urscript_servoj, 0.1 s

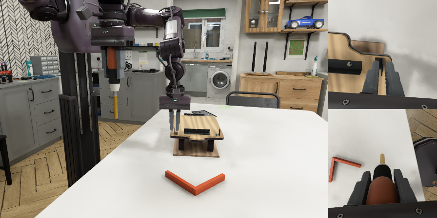R joints 119 41 -123 91 -77 21 35, 532 -261 330, 0 -1 -100, -98 -19 0, 34. L joints 85 -1 -119 58 -62 10 -83, 542 4 112, 0 0 -100, -82 -57 0, 10. Torso joints 817. Base. Camera 1045 -668 395, -62 75 -25, 77 64 1
servoj([2.0785, 0.7161, -2.1430, 1.5858, -1.3435, 0.3637, 0.6060]) # right
rq_move(175) # right
servoj([1.4877, -0.0175, -2.0819, 1.0091, -1.0874, 0.1813, -1.4433]) # left
rq_move(233) # left
set_torso([0.817])
set_base([0.000, 0.000, 0.0000])

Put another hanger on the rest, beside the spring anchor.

servoj([2.0801, 0.7161, -2.1425, 1.5861, -1.3452, 0.3648, 0.6055]) # right
rq_move(254) # right
servoj([1.4898, -0.0155, -2.0809, 1.0115, -1.0885, 0.1818, -1.4435]) # left
rq_move(218) # left
set_base([0.000, 0.000, -0.0004])
